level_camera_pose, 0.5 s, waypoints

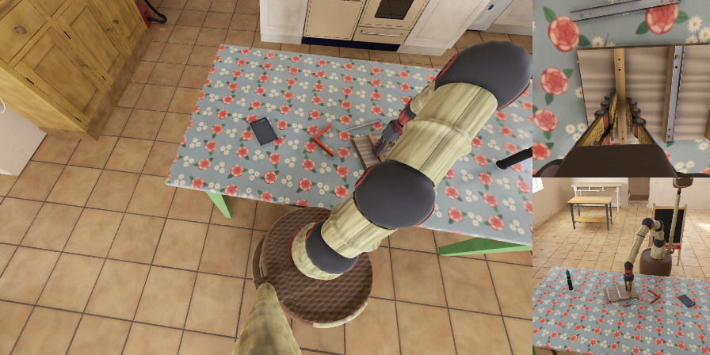R 522 824 501, 1 100 1, 98 -1 22, 16. Base. Camera 1623, 0 91 40, 100 0 0
R630706375501600501598499522016 B500500500

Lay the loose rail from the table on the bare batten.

R630706375501600500598499522031
